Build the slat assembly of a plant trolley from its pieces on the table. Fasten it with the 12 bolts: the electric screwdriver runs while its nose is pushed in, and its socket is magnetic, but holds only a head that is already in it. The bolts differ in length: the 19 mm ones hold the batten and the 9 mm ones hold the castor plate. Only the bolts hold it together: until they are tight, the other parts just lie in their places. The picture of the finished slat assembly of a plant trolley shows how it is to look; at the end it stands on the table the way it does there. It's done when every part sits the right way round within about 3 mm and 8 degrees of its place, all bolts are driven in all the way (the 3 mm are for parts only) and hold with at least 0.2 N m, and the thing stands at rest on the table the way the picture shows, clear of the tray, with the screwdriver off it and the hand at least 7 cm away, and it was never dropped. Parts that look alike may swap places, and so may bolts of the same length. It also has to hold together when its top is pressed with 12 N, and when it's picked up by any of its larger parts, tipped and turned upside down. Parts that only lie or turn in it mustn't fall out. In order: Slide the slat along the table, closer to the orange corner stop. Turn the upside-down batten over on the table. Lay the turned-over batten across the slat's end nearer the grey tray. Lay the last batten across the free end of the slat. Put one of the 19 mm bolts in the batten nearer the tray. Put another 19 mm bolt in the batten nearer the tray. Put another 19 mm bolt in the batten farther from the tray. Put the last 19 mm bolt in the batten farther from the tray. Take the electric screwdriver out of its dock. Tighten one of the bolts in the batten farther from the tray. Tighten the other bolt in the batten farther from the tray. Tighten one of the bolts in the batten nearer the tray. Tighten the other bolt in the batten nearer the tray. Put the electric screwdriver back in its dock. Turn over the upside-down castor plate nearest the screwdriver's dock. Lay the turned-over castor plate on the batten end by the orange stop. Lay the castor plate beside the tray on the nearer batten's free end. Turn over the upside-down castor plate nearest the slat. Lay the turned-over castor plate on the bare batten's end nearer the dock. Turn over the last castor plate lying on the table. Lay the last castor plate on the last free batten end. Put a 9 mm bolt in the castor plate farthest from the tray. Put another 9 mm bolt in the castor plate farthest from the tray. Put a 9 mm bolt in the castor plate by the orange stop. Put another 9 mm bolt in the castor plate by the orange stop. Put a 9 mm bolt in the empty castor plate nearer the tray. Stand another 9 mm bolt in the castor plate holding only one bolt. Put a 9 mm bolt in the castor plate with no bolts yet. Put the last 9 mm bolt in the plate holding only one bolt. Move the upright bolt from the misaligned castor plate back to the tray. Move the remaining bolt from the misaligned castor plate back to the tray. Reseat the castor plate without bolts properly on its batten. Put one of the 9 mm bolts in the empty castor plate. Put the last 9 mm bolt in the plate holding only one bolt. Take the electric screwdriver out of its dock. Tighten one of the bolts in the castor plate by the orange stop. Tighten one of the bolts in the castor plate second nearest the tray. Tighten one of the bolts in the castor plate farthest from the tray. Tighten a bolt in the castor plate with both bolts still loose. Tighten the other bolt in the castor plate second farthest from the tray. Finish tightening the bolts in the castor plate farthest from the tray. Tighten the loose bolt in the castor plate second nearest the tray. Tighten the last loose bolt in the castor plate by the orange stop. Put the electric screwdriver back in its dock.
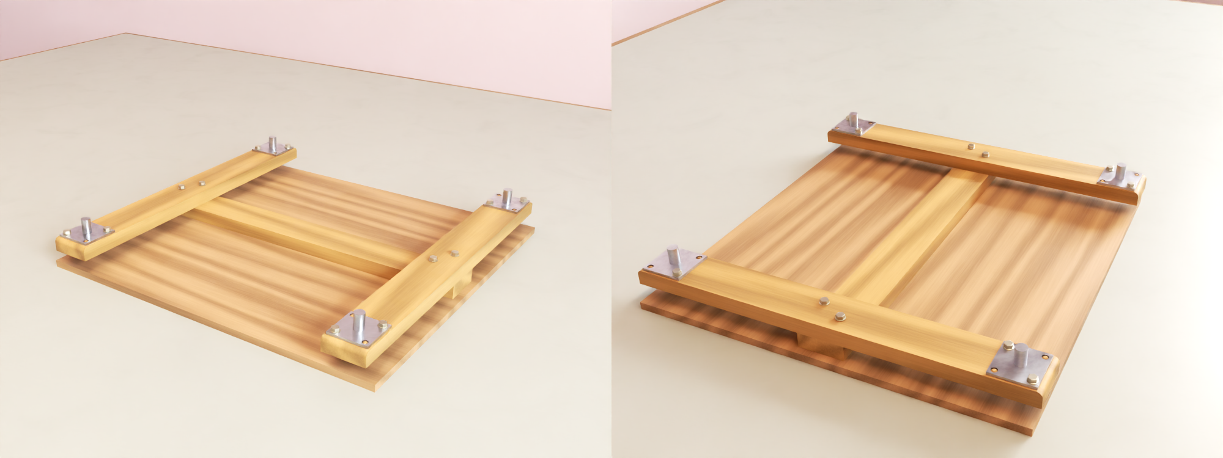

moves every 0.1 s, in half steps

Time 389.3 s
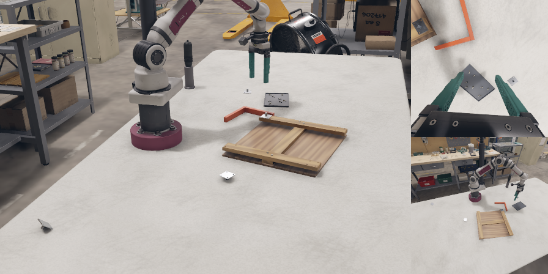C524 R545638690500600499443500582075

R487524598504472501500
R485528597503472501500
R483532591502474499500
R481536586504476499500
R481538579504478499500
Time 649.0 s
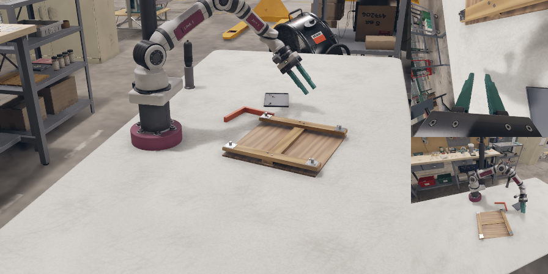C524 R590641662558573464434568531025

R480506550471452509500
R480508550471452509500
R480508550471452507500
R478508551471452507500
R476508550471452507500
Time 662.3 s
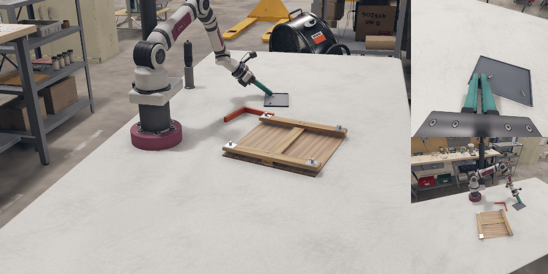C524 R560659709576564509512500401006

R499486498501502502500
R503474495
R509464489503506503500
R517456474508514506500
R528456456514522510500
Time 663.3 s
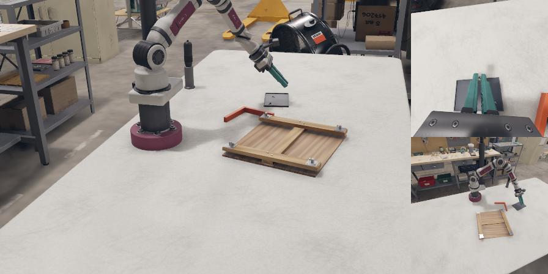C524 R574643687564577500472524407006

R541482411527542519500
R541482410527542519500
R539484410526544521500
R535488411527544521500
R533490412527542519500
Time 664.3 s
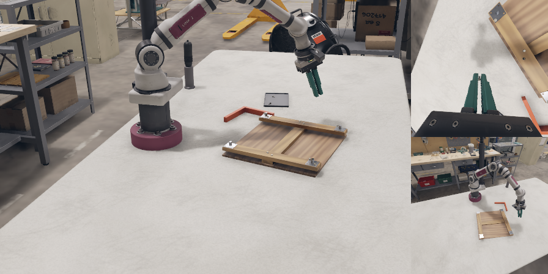C524 R594638639532595507409533473006

R523506407527542519500
R523508407527542519500
R522510405527544519500
R521512405527544519500
R519514412526540517500
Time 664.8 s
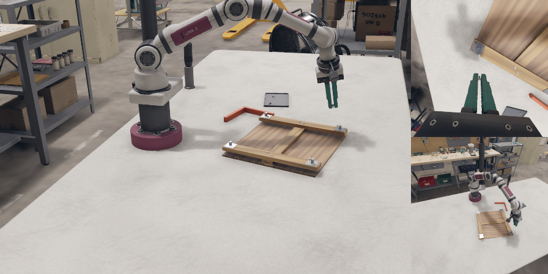C524 R601640614519596522403515518006

R519516421524536516500
R516516432519530513500
R510514453513522508500
R506510473508512504500
R502506487503506501500
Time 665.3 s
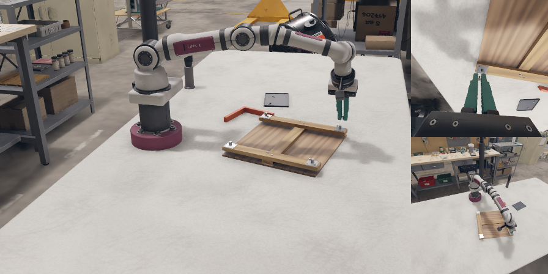C524 R604643599516593533409501541006

hold
R500500500500500500500
hold
hold
hold
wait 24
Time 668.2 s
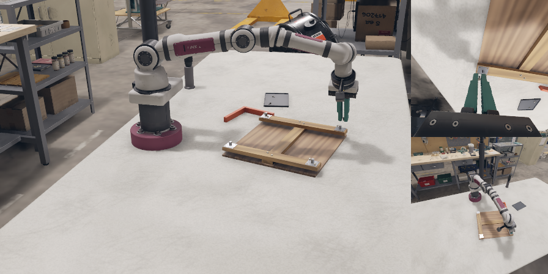C524 R604644598516593533409500542006

R502506499
R502514499
R502522499
R502526499
R501524497
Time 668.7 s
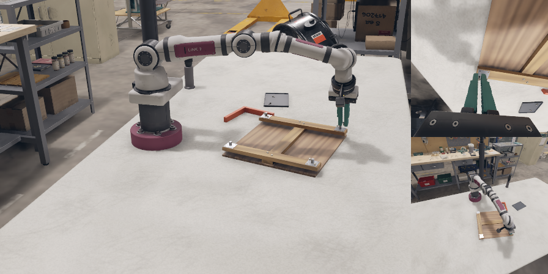C524 R604648598516593533409500542006

R499520498
R500516500
R502510499
R502506499
R500506500
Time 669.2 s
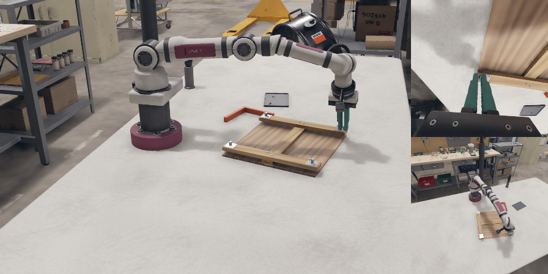C524 R605652598516593533409500542006

hold
R500502500
R500502500
hold
R498502501
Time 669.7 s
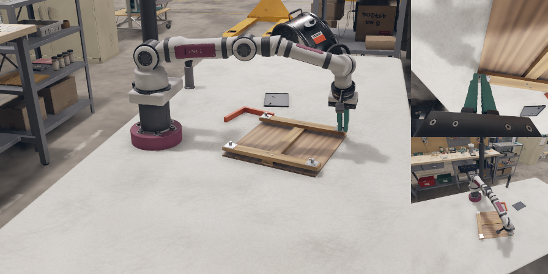C524 R604652598516593533409500542006

hold
hold
hold
R500502500
R500504500
hold
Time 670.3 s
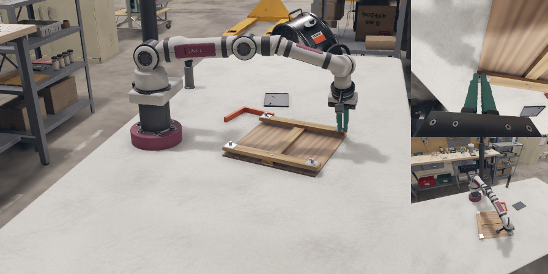C524 R604653598516593533409500542006

hold
hold
hold
hold
hold
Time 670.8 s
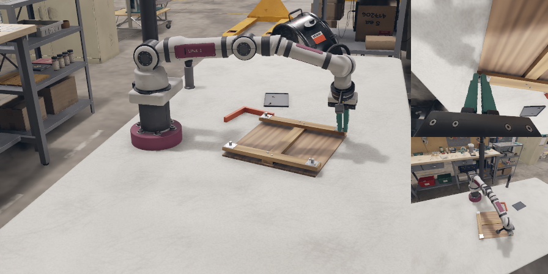C524 R604653598516593533409500542006

R500504500
hold
hold
hold
hold
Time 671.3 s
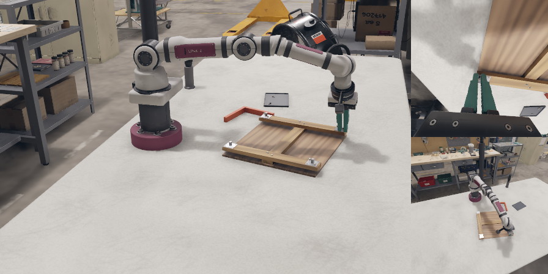C524 R604653598516593533409500542006

hold
hold
hold
R500502500
hold
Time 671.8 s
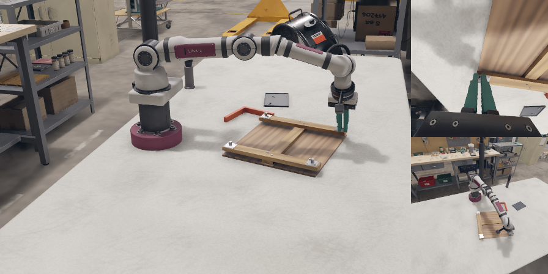C524 R604653598516593533409500542006

hold
hold
hold
hold
R499502498
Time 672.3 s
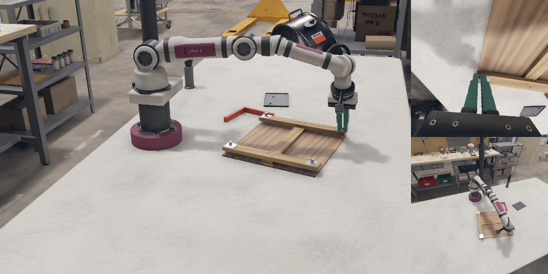C524 R604653598516593533409500542006

hold
R499504498
hold
hold
hold
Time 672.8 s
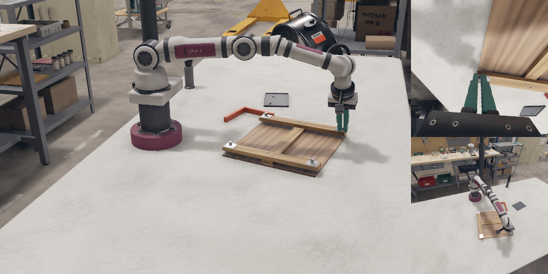C524 R604653598516593534409500542006

hold
hold
hold
R500502500
hold
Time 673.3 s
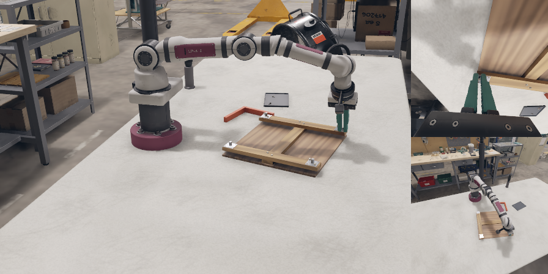C524 R604653598516593534409500542006

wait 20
R500504500
hold
hold
hold
hold
hold
hold
hold
hold
R498502501
R498500501
R500500500
hold
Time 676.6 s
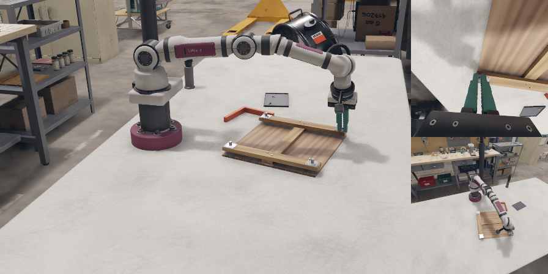C524 R604653598516593533409500542006

R501502502
R500502500
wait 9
R500504500
hold
hold
hold
hold
hold
hold
R500502500
R500500500
R500488500
